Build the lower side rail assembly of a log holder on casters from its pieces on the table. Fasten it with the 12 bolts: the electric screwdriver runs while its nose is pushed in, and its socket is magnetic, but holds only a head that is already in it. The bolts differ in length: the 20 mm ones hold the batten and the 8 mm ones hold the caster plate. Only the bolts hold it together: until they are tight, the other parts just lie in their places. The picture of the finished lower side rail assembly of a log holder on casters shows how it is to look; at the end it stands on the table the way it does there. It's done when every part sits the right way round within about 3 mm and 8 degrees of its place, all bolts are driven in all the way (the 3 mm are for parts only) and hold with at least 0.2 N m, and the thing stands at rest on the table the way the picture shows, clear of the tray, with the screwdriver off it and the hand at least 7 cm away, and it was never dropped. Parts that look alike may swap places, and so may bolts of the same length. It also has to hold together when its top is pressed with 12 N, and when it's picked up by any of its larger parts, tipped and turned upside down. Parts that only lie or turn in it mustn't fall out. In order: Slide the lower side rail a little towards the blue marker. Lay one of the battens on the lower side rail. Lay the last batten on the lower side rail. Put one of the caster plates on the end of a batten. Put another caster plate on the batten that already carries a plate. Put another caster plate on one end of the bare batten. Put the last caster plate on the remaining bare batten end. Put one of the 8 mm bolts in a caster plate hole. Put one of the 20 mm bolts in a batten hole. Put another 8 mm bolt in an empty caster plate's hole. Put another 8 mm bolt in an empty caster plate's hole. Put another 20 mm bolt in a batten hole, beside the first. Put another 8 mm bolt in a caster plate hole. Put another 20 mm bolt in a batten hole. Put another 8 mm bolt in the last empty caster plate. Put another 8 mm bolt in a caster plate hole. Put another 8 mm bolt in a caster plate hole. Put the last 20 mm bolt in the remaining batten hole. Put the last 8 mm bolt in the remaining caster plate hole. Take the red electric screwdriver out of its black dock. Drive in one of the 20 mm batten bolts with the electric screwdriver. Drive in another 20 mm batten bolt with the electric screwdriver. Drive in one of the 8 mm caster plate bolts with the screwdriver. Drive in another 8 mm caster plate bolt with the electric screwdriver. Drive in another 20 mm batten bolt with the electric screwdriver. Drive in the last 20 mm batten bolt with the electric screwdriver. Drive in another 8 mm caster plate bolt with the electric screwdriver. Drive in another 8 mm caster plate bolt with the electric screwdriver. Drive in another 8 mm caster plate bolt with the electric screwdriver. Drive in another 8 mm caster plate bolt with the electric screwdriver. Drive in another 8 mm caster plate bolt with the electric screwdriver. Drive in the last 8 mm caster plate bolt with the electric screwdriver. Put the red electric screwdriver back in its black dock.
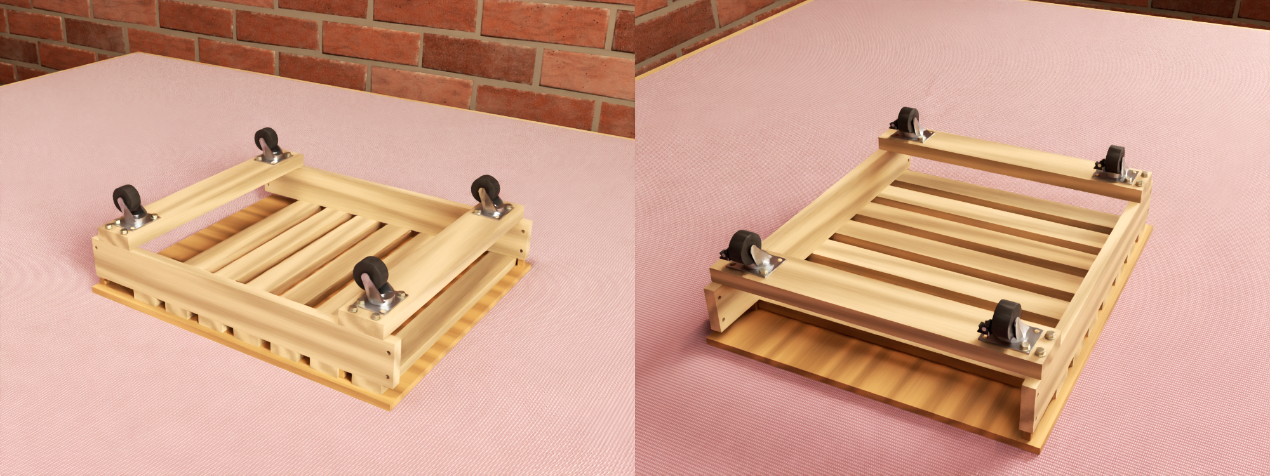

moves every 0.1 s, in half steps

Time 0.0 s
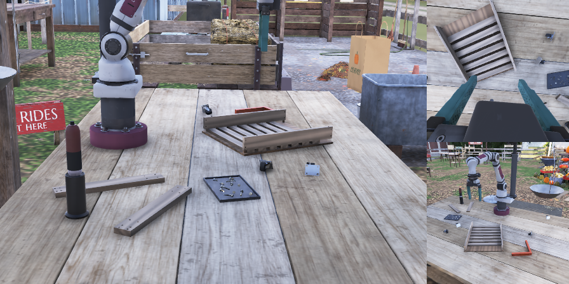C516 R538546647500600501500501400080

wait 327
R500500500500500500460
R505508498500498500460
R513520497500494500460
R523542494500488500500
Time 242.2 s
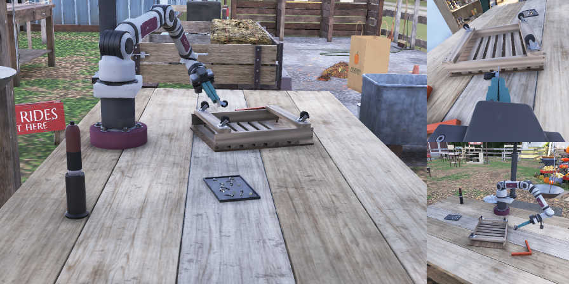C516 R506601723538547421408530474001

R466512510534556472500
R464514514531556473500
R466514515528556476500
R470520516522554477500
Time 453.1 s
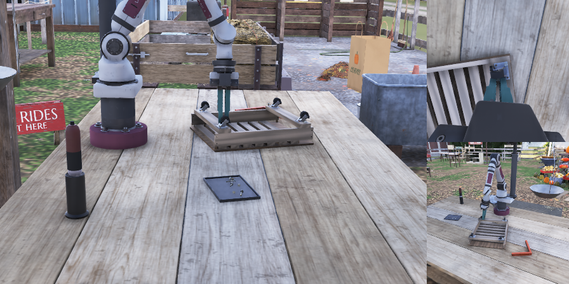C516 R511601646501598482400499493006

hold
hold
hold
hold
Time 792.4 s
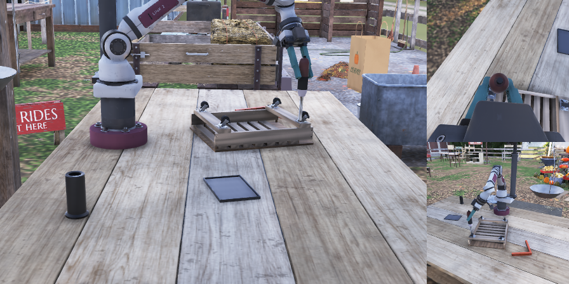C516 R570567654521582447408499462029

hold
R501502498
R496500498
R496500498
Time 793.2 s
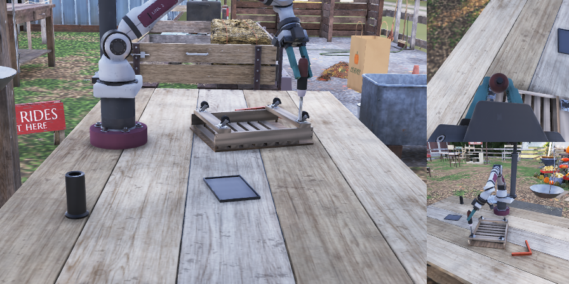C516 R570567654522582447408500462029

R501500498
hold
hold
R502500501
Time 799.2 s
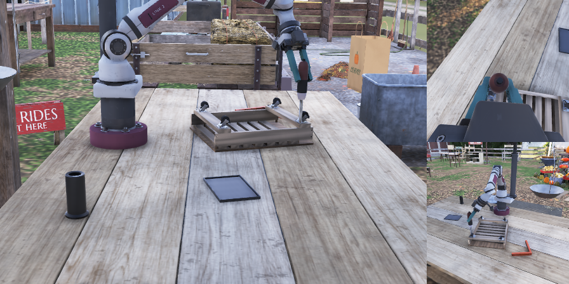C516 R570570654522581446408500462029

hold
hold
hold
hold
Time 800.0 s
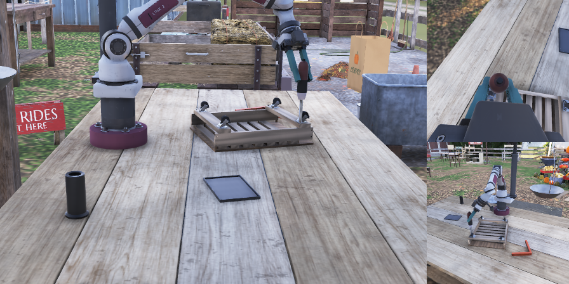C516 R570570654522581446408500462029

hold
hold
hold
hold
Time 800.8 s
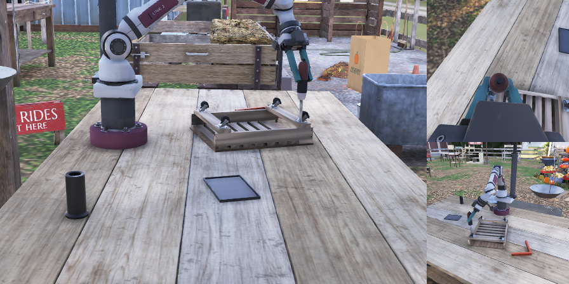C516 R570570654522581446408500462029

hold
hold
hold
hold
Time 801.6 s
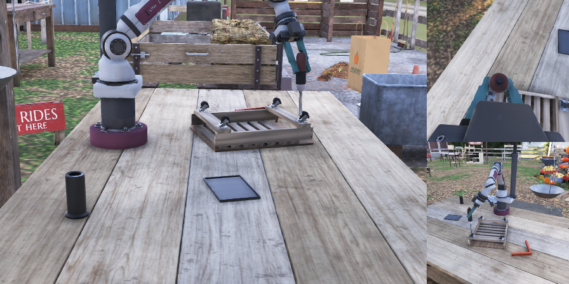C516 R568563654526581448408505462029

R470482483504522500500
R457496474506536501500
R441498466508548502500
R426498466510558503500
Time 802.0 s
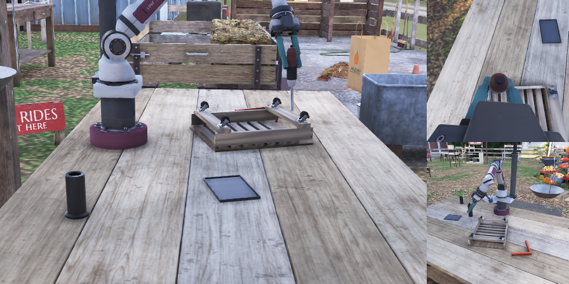C516 R558559648514584448401507486029

R418500468510564503500
R414500471507568504500
R413498477506568505500
R414498484504568506500
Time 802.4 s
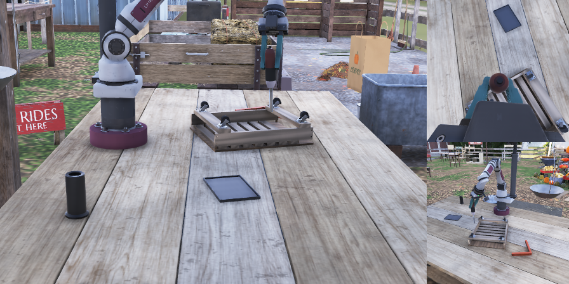C516 R541559642488587453406505533029

R416496490502568505500
R417496497501568507500
R419496502500568509500
R422496509497566510500
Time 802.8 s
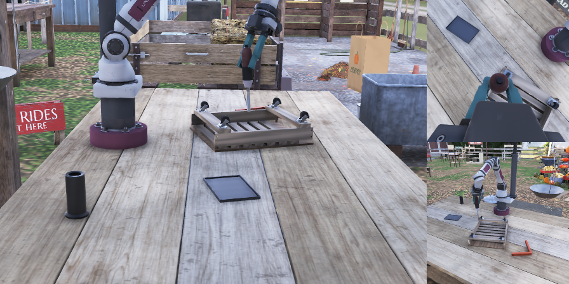C516 R523559641464587466432501574029

R428500511495564511500
R438508512495560511500
R454518513497548510500
R476524508499526506500
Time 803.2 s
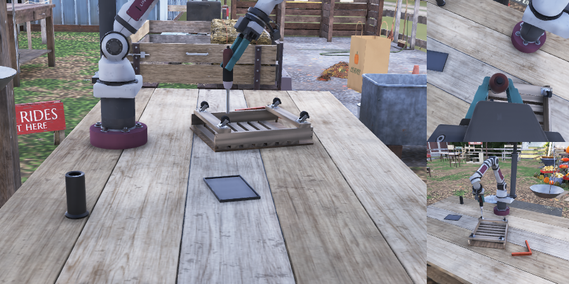C516 R510561643446583482468500595029

R493520505
R499510502500502500500
hold
R500500500
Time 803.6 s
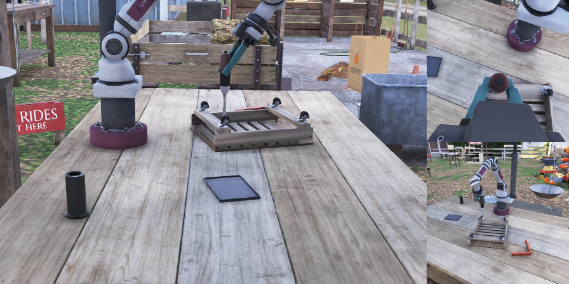C516 R509563644445582485472499596029

hold
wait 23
R500506500
R499516497
R499514497
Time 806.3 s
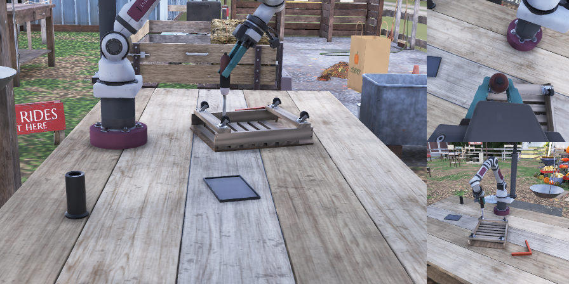C516 R509565644445582484472499596029

R498506499
hold
hold
hold
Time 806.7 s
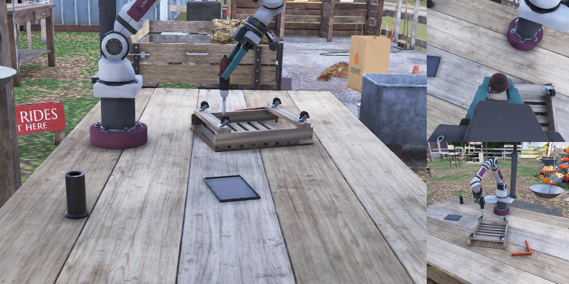C516 R509566643445582485472499596029

hold
hold
hold
R502500501
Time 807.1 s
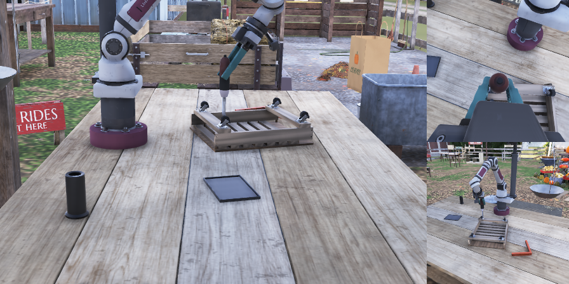C516 R509566643445582485472499596029

R502504501
R500506500
R498504499
hold
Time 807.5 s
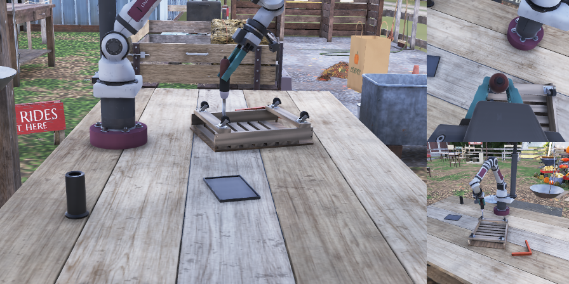C516 R509567644445582485472499596029

R500500500
hold
R500502500
R502504501
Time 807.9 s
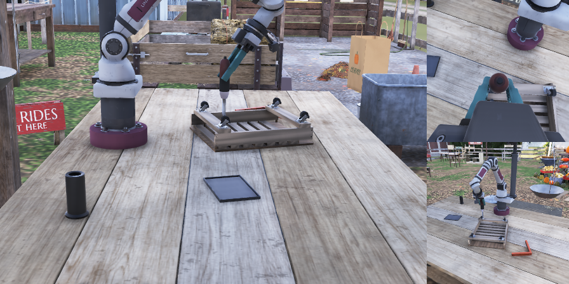C516 R509567644445582485472499596029

R502506501
R500506500
R500506500
hold
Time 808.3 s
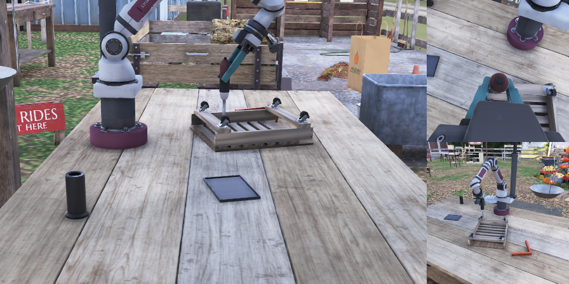C516 R509568644444582485472499596029

R501506498
R500508500498500499500
R500508500
hold
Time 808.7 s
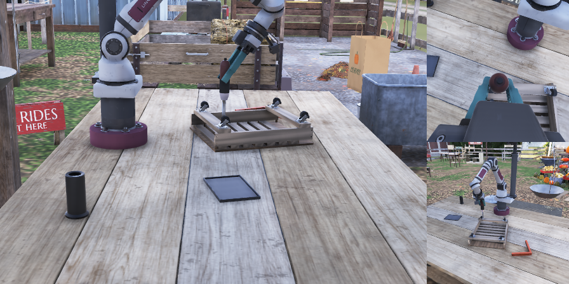C516 R509568644444582484472499596029

hold
hold
hold
hold
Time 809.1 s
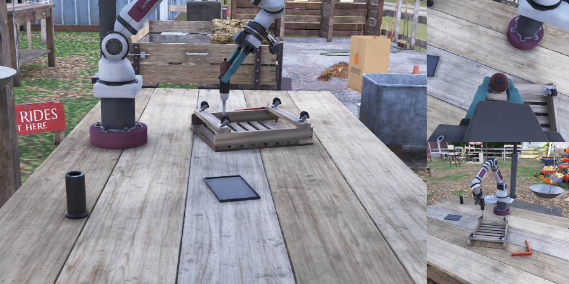C516 R509569644444582485472499596029

hold
R499508497
R499510497
hold
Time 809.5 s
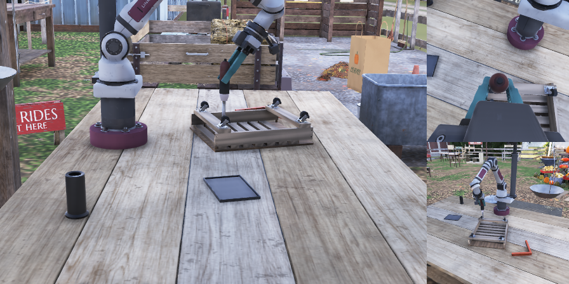C516 R509569644444582485472499596029

R500508500
hold
R500508500
hold
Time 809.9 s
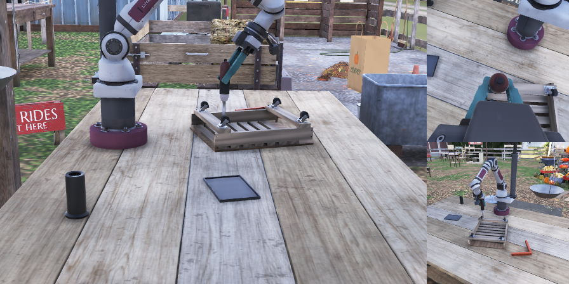C516 R509569644444582484472500596029

hold
R499508497
hold
hold
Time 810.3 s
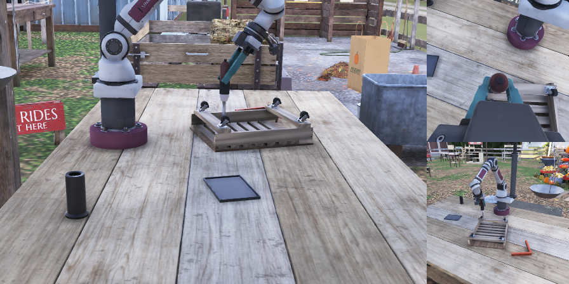C516 R509569644444582485472499596029

R498508499
hold
hold
hold
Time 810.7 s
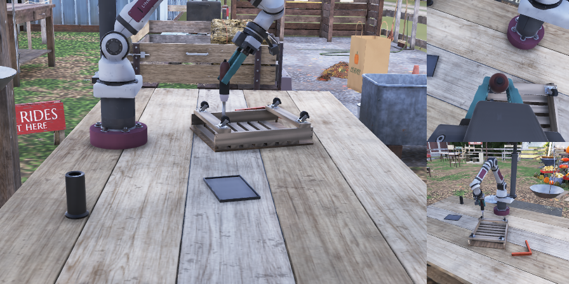C516 R509569644444582484472500596029

hold
hold
hold
hold
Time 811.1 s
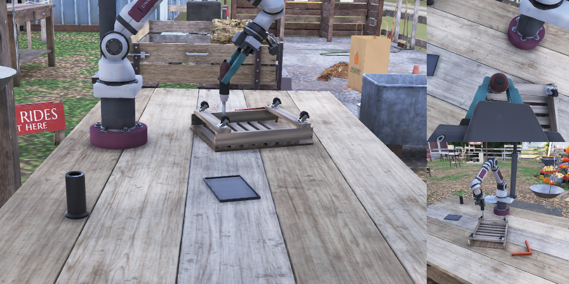C516 R509569644445582484472500596029

hold
hold
hold
hold
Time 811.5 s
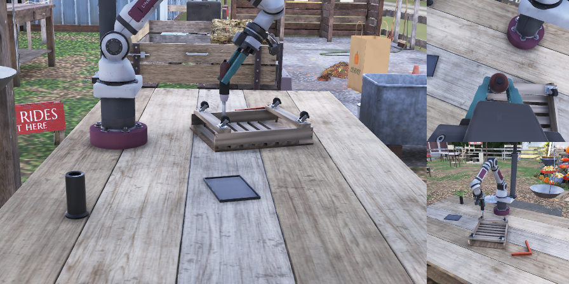C516 R509569644445582484472500596029

hold
hold
hold
hold
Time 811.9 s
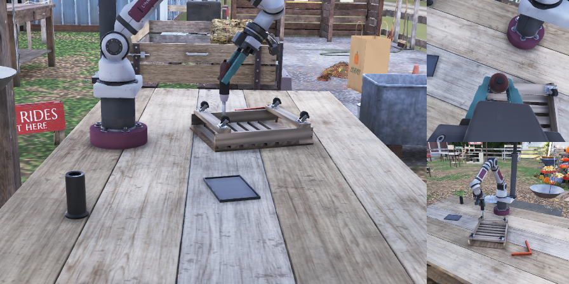C516 R509569644445582484472500596029

hold
hold
hold
hold
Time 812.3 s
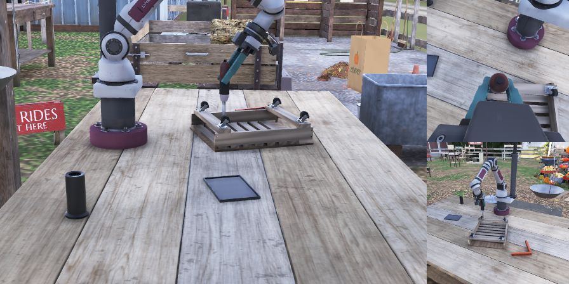C516 R509569644445582484472500596029

hold
hold
hold
hold
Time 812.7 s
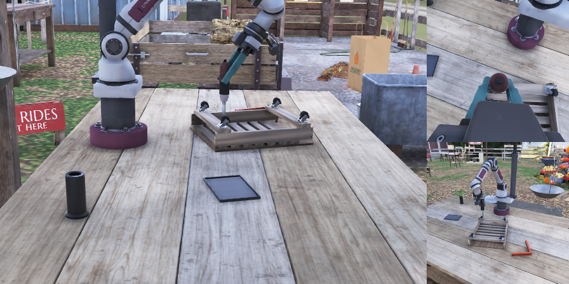C516 R509569644445582484472500596029

hold
hold
hold
hold
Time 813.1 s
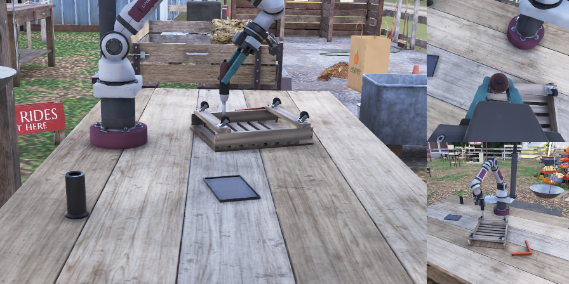C516 R509569644445582484472500596029

hold
hold
hold
hold
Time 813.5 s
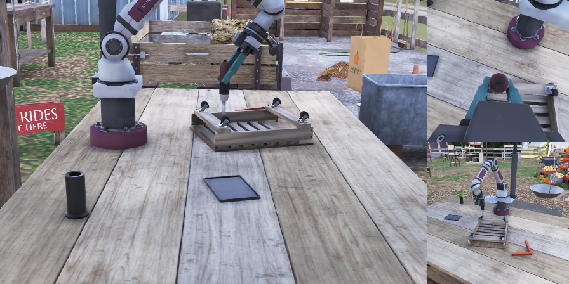C516 R509569644445582484472500596029

hold
hold
hold
hold
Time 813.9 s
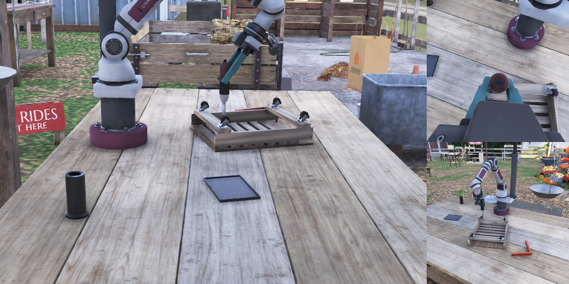C516 R509569644445582484472500596029

hold
hold
hold
hold
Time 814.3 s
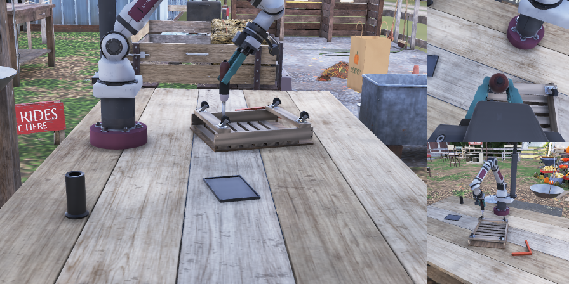C516 R509569644445582484472500596029

hold
hold
hold
R491478500500500491500
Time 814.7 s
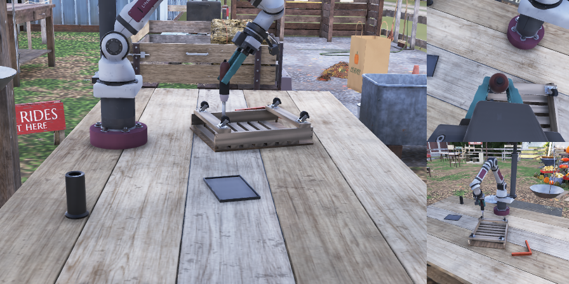C516 R509569644445582484472500596029

R478438500500500478500
R478436494
R492462485498500499500
R502490470498500513500
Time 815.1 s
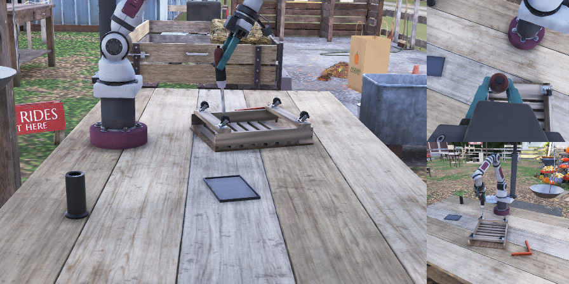C516 R506560643453587485472502596029

R505508458500500518500
R505518467499500515500
R503522486
R500516496
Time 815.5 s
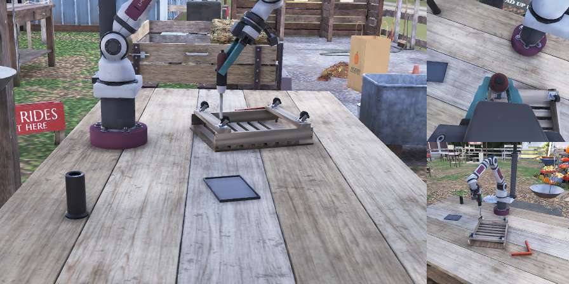C516 R507562636444582484472500596029

hold
hold
hold
hold
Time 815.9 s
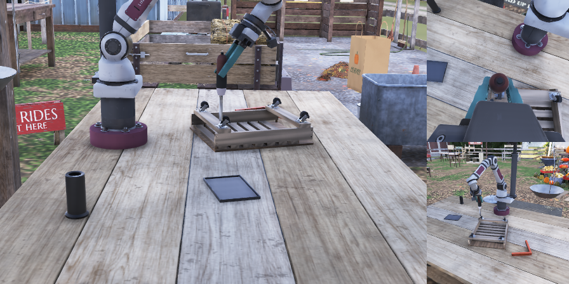C516 R507563636445582484472500596029

R500500500502500501500
hold
hold
hold
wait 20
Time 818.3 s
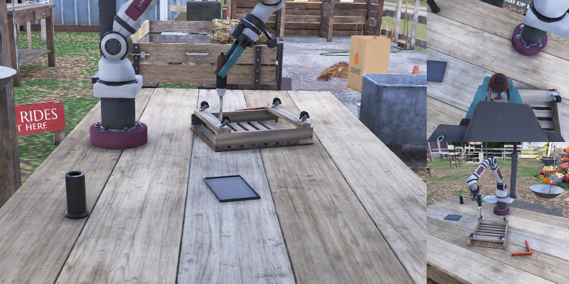C516 R507564636444582484472499596029

R500502500
R502508501
R503512499
R501512498
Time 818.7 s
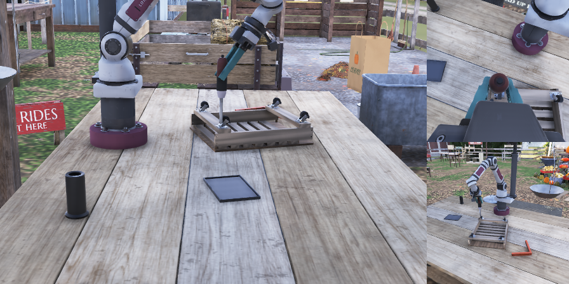C516 R507566636444582484472499596029

R500510500
R500508500
hold
hold
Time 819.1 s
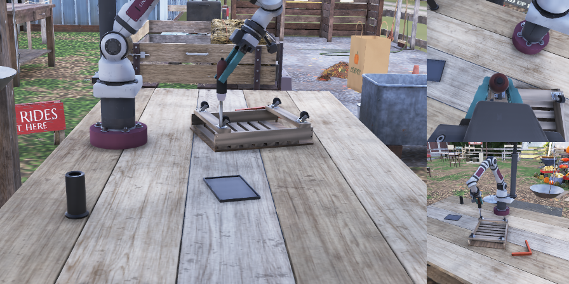C516 R507567636444582484472499596029

R499500502
hold
R501502503
R501506503
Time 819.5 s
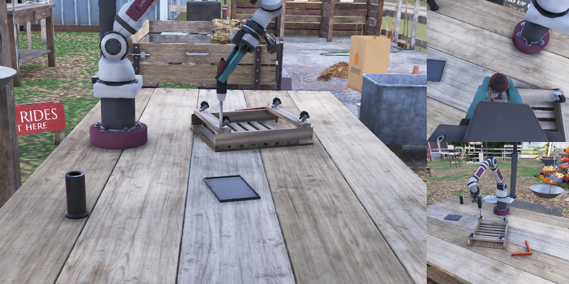C516 R507567636444582484472500596029

R500508500
hold
R498504499
hold
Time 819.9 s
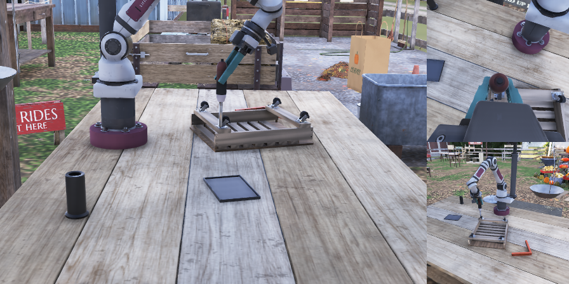C516 R507568636444582484472499596029

R498506499
R500510500
hold
hold
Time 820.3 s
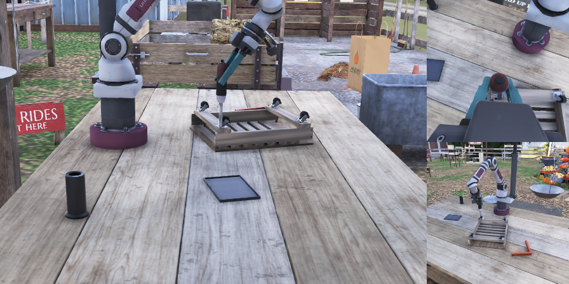C516 R507569636444581484472500596029

hold
hold
hold
hold
